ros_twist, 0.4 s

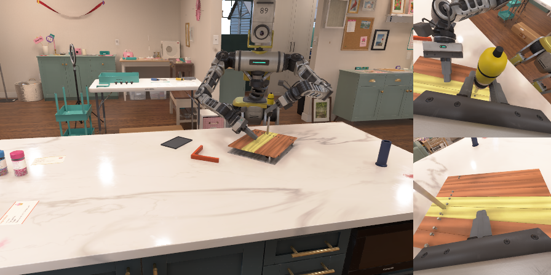R 545 -19 54, 16 80 -58, 98 -19 0, 0. L 457 49 176, -34 -70 -63, -90 44 0, 31. Base. Camera 1980 -114 559, -94 -10 -34, -11 99 2

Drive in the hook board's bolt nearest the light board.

right_twist: {linear: {x: 0.000, y: 0.000, z: 0.000}, angular: {x: 0.00, y: 0.00, z: 0.00}}
right_gripper: {position: 0.000}
left_twist: {linear: {x: -0.001, y: 0.004, z: -0.014}, angular: {x: 0.00, y: 0.00, z: 0.00}}
left_gripper: {position: 0.022}
cmd_vel: {linear: {x: 0.000, y: 0.000}, angular: {z: 0.000}}
